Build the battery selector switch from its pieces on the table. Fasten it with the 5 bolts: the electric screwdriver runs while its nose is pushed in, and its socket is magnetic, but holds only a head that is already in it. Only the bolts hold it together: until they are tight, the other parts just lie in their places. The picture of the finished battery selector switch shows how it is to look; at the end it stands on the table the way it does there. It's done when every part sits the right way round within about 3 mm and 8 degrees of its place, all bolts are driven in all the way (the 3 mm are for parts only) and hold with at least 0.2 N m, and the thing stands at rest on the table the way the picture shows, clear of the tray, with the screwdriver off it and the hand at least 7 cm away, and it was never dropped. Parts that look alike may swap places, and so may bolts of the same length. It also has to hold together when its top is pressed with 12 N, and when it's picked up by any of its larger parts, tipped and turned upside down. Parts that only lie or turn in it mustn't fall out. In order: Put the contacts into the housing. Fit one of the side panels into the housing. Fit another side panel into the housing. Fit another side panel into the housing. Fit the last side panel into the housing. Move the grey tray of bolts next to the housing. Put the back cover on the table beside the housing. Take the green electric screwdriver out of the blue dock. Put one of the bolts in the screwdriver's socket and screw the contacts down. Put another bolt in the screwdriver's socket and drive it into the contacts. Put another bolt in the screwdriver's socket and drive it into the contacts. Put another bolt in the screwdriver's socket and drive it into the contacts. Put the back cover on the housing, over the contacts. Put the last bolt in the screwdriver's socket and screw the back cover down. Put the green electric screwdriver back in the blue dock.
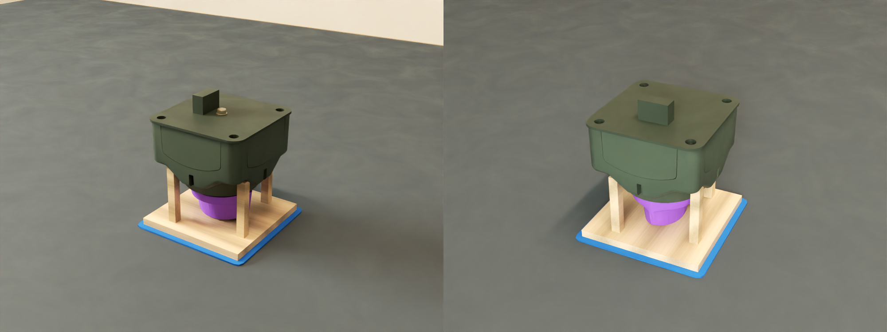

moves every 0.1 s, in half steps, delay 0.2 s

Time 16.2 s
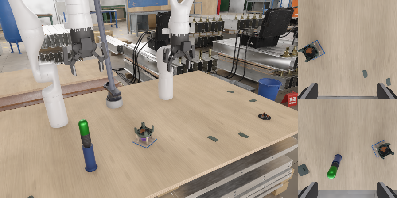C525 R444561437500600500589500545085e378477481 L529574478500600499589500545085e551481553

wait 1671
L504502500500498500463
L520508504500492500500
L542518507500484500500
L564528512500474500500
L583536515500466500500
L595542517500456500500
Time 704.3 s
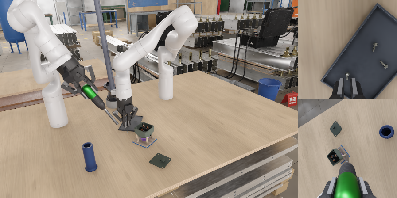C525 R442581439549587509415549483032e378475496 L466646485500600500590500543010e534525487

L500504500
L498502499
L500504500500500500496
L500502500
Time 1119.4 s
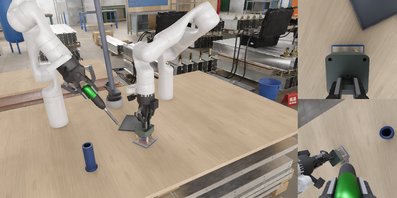C525 R442581439549587508415549483032e375475495 L492628456498600499559502581017e558523495

hold
hold
hold
hold
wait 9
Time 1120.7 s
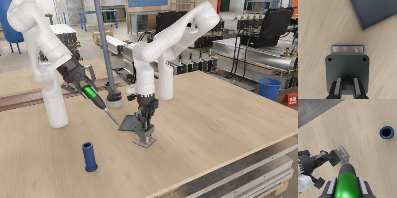C525 R442581439549587508415549483032e375475495 L492628456498600499559502581017e557523495

hold
hold
hold
hold
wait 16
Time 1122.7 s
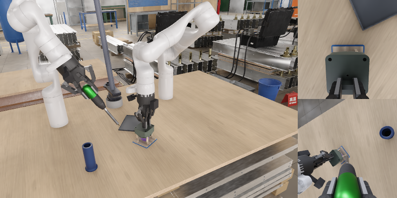C525 R442581439549587508415549483032e375475495 L492628456498600499559502581017e557523495

hold
hold
hold
hold
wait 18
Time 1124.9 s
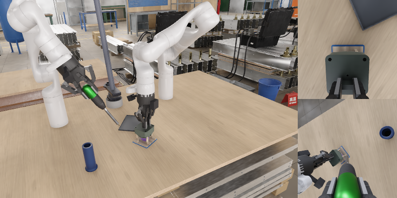C525 R442581439549587508415549483032e375475495 L492628456498600499559502581017e557523495

hold
hold
hold
hold
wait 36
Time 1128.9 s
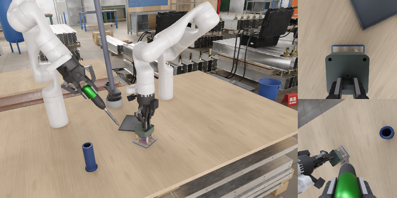C525 R442581439549587508415549483032e375475495 L492628456498600499559502581017e557523495

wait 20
L499504502
hold
hold
hold
hold
L499506502
hold
hold
hold
hold
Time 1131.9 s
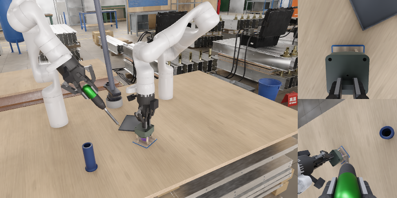C525 R442581439549587508415549483032e375475495 L492628456498600499559502581017e558523495

hold
hold
hold
hold
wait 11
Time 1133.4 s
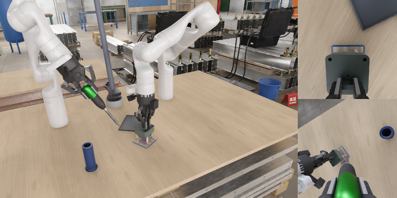C525 R442581439549587508415549483032e375475495 L492628456498600499559502581017e558523495

hold
hold
hold
hold
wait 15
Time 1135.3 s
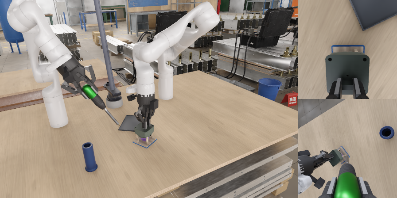C525 R442581439549587508415549483032e375475495 L492628456498600499559502581017e558523495

hold
hold
hold
hold
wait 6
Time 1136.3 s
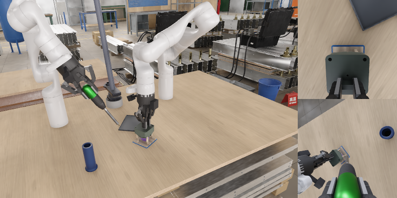C525 R442581439549587508415549483032e375475495 L492628456498600499559502581017e558523495

hold
hold
hold
hold
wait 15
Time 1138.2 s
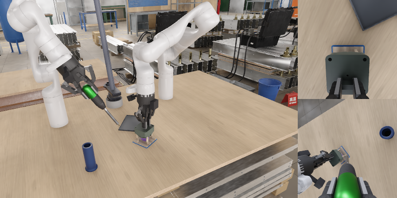C525 R442581439549587508415549483032e375475495 L492628456498600499559502581017e558523495

hold
hold
hold
hold
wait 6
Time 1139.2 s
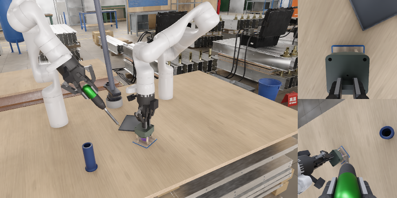C525 R442581439549587508415549483032e375475495 L492628456498600499559502581017e558523495

hold
hold
hold
hold
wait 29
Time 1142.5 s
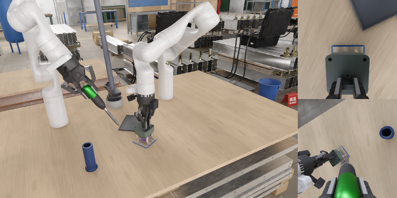C525 R442581439549587508415549483032e375475495 L492628456498600499559502581017e558523495

hold
hold
hold
hold
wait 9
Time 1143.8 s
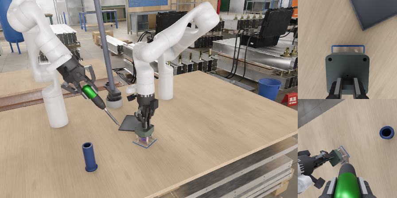C525 R442581439549587508415549483032e375475495 L492628456498600499559502581017e558523495

hold
hold
hold
hold
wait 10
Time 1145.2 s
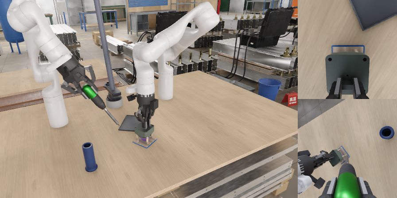C525 R442581439549587508415549483032e375475495 L492628456498600499559502581017e558523495

hold
hold
hold
hold
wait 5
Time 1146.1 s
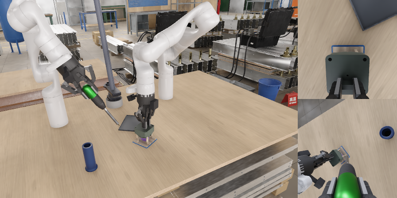C525 R442581439549587508415549483032e375475495 L492628456498600499559502581017e558523495

hold
hold
hold
hold
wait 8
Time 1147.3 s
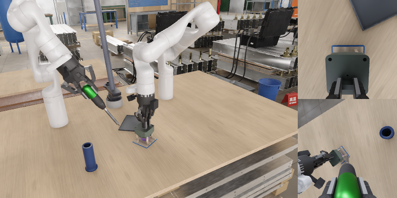C525 R442581439549587508415549483032e375475495 L492628456498600499559502581017e558523495

hold
hold
hold
hold
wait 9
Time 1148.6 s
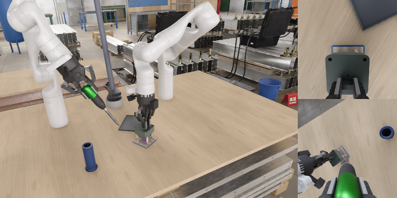C525 R442581439549587508415549483032e375475495 L492628456498600499559502581017e558523495

hold
hold
hold
hold
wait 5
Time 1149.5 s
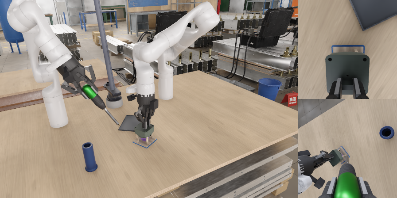C525 R442581439549587508415549483032e375475495 L492628456498600499559502581017e558523495

hold
hold
hold
hold
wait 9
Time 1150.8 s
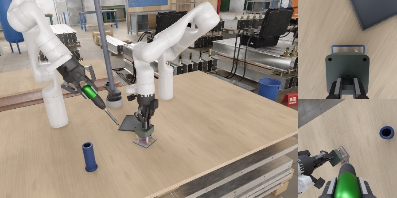C525 R442581439549587508415549483032e375475495 L492628456498600499559502581017e558523495

hold
hold
hold
hold
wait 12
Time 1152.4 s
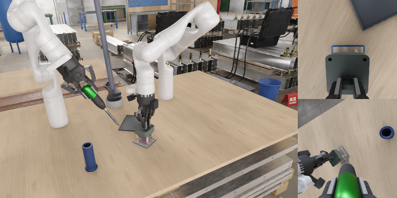C525 R442581439549587508415549483032e375475495 L492628456498600499559502581017e558523495

hold
hold
L502504501
hold
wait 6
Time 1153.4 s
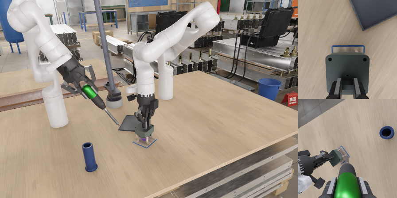C525 R442581439549587508415549483032e375475495 L492628456498600499559502581017e558523495

hold
hold
hold
hold
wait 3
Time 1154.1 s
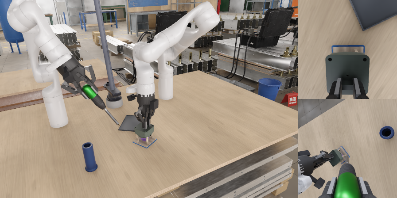C525 R442581439549587508415549483032e375475495 L492628456498600499559502581017e558523495

hold
hold
hold
hold
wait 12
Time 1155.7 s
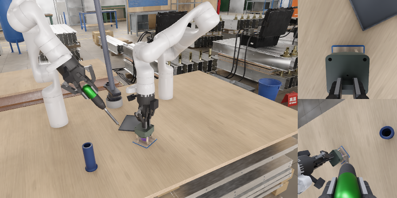C525 R442581439549587508415549483032e375475495 L492628456498600499559502581017e558523495

hold
hold
hold
hold
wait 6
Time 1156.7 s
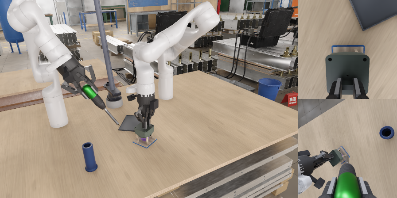C525 R442581439549587508415549483032e375475495 L492628456498600499559502581017e558523495

hold
hold
hold
hold
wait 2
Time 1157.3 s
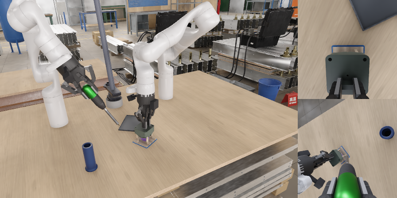C525 R442581439549587508415549483032e375475495 L492628456498600499559502581017e558523495

hold
hold
hold
hold
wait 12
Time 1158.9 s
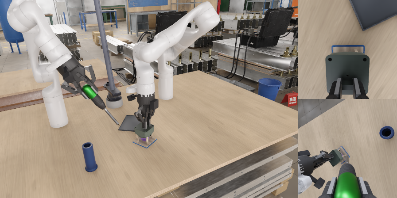C525 R442581439549587508415549483032e375475495 L492628456498600499559502581017e558523495

hold
hold
hold
hold
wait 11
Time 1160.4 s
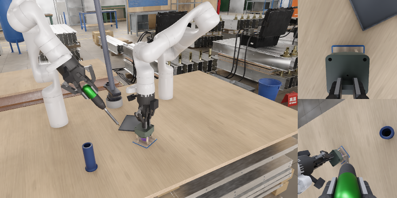C525 R442581439549587508415549483032e375475495 L492628456498600499559502581017e558523495

hold
hold
hold
hold
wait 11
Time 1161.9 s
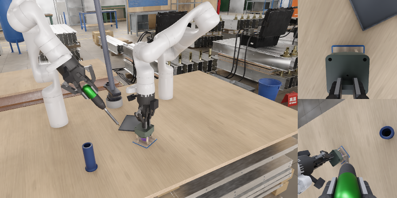C525 R442581439549587508415549483032e375475495 L492628456498600499559502581017e558523495

hold
hold
hold
hold
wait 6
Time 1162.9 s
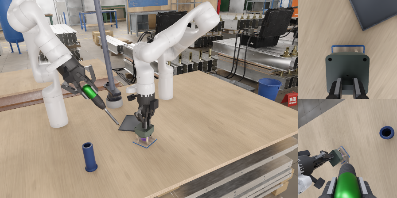C525 R442581439549587508415549483032e375475495 L492628456498600499559502581017e558523495

hold
hold
hold
hold
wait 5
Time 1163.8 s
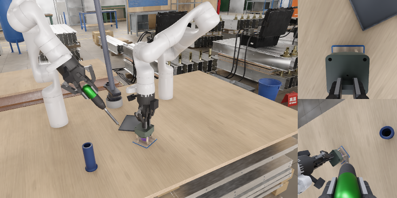C525 R442581439549587508415549483032e375475495 L492628456498600499559502581017e558523495

hold
hold
hold
hold
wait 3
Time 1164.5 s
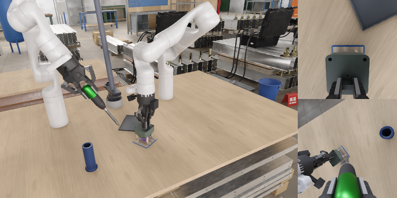C525 R442581439549587508415549483032e375475495 L492628456498600499559502581017e558523495

hold
hold
L502504501500500500514
hold
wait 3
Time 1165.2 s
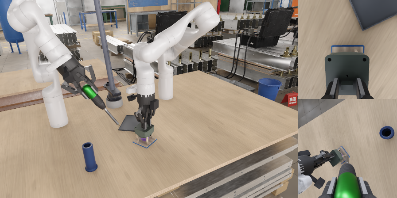C525 R442581439549587508415549483032e375475495 L492629456498600499559502581032e558523495

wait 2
L500498500
R504498502 L500496500
R517494507500500504500 L498490499
R534488514498500508500 L498484499
R546484520498500512500 L499480497
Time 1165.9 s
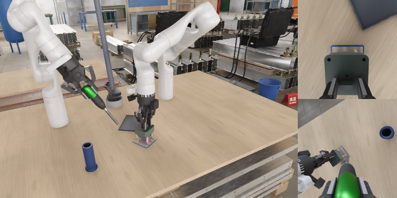C525 R443581439549587508415550483032e375475495 L492628456498600499559502581031e558523495

R553482524496500516500 L501480498500500500476
R556484526495500518500 L502480501498494504500
R559486525496500516500e528502486 L504484505495486513500
R560488523496500516500 L507484504494478519500
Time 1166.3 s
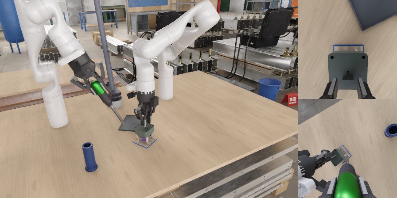C525 R453578443539592506410540482032e377475494 L492624456497600499559503581028e558520497

R566488525496500520500e554506479 L511486506495472527500e572498544
R573488528495498522500 L511488508494466533500
R575494529494500524500 L519494510494460540500
R583500536496500525500 L518494512495458547500
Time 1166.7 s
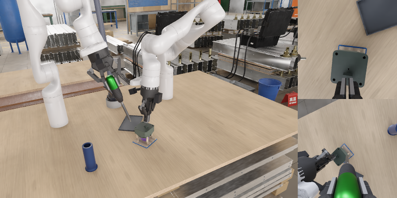C525 R464576448528596504406529481032e383475491 L493621457486599494546512588004e567518503

R583508536496500525500e610530478 L520496513499456552500
R572514527495500522500 L520496513504456555500
R556518519496500516500 L520496513506458556500
R537520511497500510500 L520498513510460558500
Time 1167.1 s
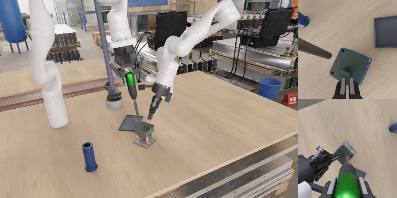C525 R483576455508600500402508481032e408481485 L497620459456588481507524597003e594525522

R523518508499500506500 L518500512512464557500
R512512504 L518506510512470550500
R504506502 L511508508510478540500
R500504500500500500500 L500508504509486530500
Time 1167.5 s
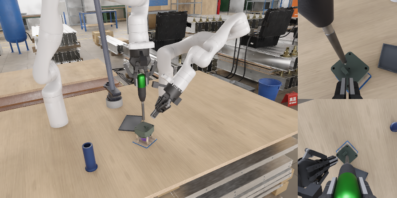C525 R489580457500600498402500480032e416485484 L501619462434570472475514596003e610540534

R499502502 L494506499506490519500
L494504499503496511500
R498502499
L500500500500500500500
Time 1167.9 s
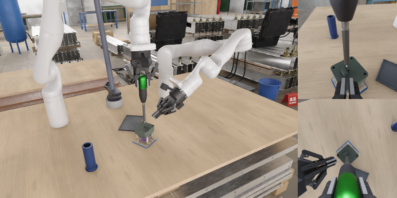C525 R490581458500600498402500480032e417485484 L502621463424556467461501592003e619557541

R498498499 L500500500
hold
hold
L500500500
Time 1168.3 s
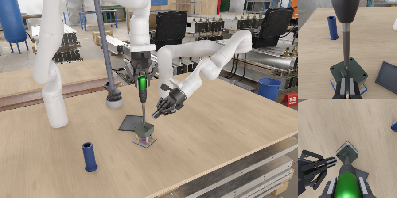C525 R490581458500600498402500480032e417485484 L502621463423555467461500592003e619559542

hold
hold
hold
hold
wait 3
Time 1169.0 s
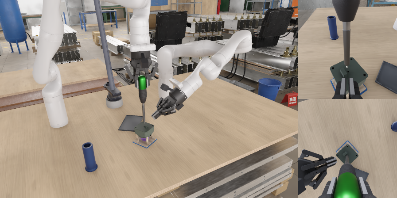C525 R490581458500600498402500480032e417485484 L502621463423555467461500592003e619559542

hold
hold
hold
hold
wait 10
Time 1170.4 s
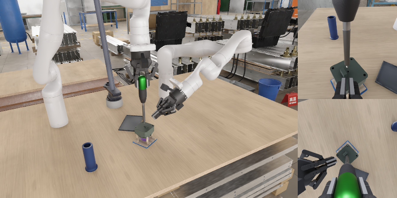C525 R490581458500600498402500480032e417485484 L502621463423555467461500592003e619559542

hold
hold
hold
hold
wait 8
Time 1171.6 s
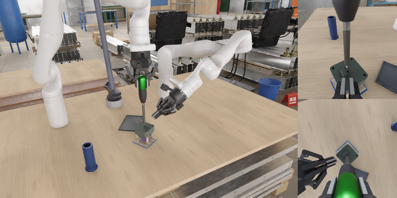C525 R490581458500600498402500480032e417485484 L502621463423555467461500592003e619559542

hold
hold
hold
hold
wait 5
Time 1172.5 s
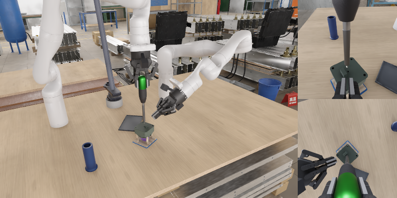C525 R490581458500600498402500480032e417485484 L502621463423555467461500592003e619559542

hold
hold
hold
hold
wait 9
